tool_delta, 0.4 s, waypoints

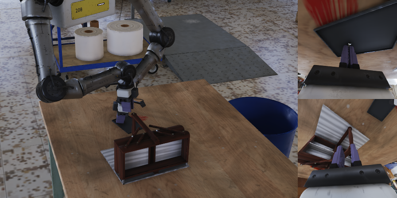R -69 971 1770, 7 100 -3, 32 0 95, 20. L -115 1156 1977, -17 98 -2, 13 1 -99, 2. Base. Camera 1174, 1 46 89, 100 -2 0

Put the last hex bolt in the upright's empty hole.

R511489504498498442500 L492513469492510515502 B500500500
